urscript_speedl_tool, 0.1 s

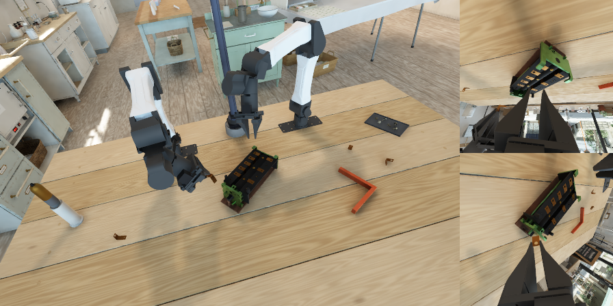R -135 528 445, 60 79 8, 72 -58 38, 13. L 24 535 616, -6 84 -53, 97 -7 -23, 22. Camera 682, -8 70 71, 99 11 0

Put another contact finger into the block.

speedl(in_tool([0.070, 0.164, 0.073, -0.30, 0.35, 0.87]), a=5) # right
rq_move(213) # right
speedl(in_tool([-0.021, 0.003, -0.072, -0.02, -0.60, 0.79]), a=5) # left
rq_move(179) # left
